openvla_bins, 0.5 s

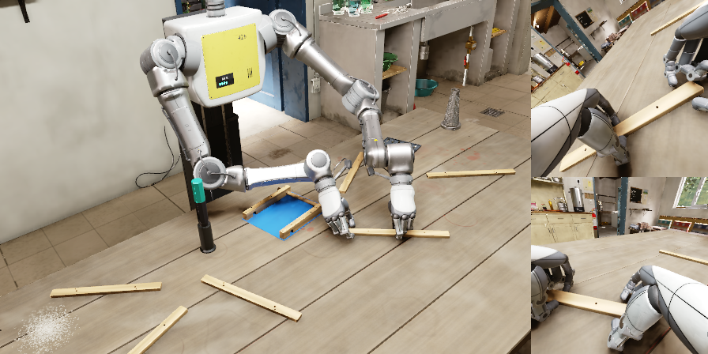R 264 163 1414, 57 77 29, -22 49 -85, 24, tips 15 23 122, 17 78 123, 7 47 80, -11 44 71. L 389 170 1397, 7 88 47, 6 -47 88, 9, tips 17 -33 121, 18 -68 123, 7 -49 68, -11 -46 60. Base. Camera 876, -7 -86 -50

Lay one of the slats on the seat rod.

125 91 106 128 128 128 58 128 128 128 128 128 128 128 128 128 128 128 128 128 122 124 128 128 128 0 128 128 128 128 128 128 128 128 128 128 128 128 128 128 128
